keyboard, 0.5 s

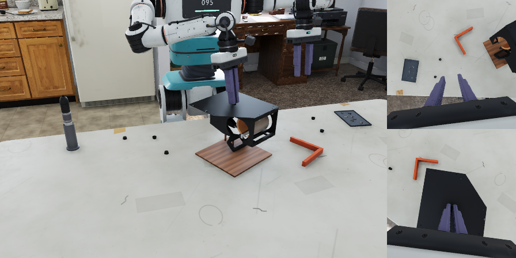R 138 450 1063, 14 98 -15, -74 0 -68, 8. L 431 423 1276, 7 98 -16, -92 0 -40, 40. Base. Camera 659, 0 47 88, 100 0 0

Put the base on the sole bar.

R> f5 e1 z18
